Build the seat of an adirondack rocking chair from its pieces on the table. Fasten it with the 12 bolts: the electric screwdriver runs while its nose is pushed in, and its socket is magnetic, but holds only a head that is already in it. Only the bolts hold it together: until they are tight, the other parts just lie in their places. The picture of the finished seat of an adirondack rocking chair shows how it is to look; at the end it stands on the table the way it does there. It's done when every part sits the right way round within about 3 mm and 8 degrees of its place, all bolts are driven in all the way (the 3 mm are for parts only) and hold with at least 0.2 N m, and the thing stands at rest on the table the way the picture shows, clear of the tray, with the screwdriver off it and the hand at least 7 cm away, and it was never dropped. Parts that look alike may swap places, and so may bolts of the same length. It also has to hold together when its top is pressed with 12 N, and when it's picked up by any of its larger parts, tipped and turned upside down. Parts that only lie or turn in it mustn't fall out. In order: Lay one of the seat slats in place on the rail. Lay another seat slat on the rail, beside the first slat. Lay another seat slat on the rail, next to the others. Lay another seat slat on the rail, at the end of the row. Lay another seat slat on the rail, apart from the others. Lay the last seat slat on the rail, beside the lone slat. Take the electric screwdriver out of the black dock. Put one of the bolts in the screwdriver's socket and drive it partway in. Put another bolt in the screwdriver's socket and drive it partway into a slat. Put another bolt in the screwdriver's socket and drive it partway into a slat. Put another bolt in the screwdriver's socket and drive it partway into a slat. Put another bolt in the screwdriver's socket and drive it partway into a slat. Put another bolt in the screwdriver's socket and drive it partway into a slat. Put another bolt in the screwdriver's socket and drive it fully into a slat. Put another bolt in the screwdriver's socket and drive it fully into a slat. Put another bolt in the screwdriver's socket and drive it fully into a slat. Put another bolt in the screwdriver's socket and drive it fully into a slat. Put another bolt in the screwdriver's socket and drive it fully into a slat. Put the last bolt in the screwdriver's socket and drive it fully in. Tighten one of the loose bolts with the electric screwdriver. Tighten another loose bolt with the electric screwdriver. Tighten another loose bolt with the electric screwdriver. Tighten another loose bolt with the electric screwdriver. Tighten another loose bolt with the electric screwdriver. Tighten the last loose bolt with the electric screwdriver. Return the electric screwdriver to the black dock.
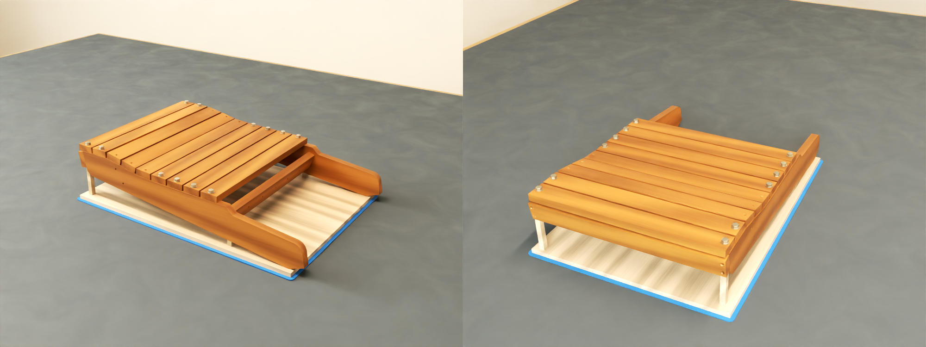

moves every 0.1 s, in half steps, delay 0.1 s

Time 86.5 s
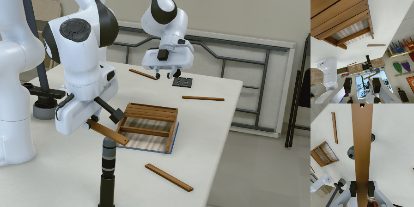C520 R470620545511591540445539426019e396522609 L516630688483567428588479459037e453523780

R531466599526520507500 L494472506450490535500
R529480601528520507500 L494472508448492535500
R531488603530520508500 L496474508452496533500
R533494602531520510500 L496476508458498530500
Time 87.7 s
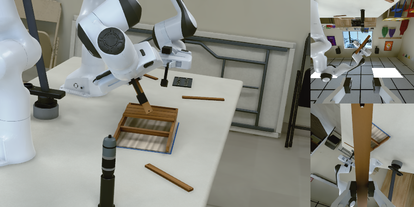C520 R494610609520556580413548488019e391521615 L515619691476500403597500476037e464526782

R535492600531514514500
R529488603531512516500
R527484603531510516500
R525480603529510517500
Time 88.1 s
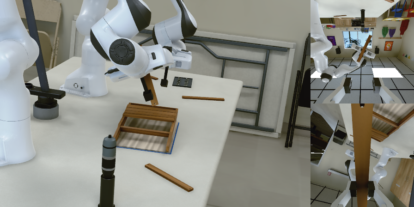C520 R502608631522540589408538507019e395521616 L514619691476500403597500476037e464526782

R523478603529508517500
R519478603531508516500
R519478603531506518500
R521476603529504519500
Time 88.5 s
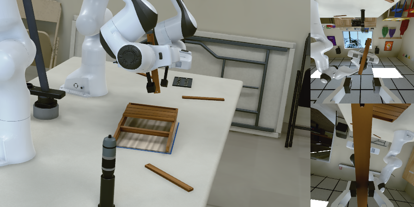C520 R507603653524523594404523519019e398521618 L514619691476500403597500476037e464526782

R521474599529504517500
R519478589527504515500
R514484569521502513500
R508488548515500509500
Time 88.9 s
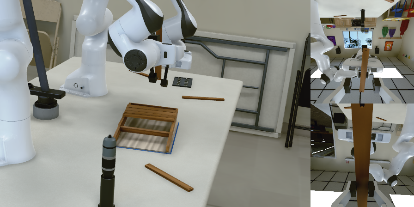C520 R511598674525506597403506524019e404521620 L514619691476500403597500476037e464526782

R505492526508502506500
hold
hold
R500500500
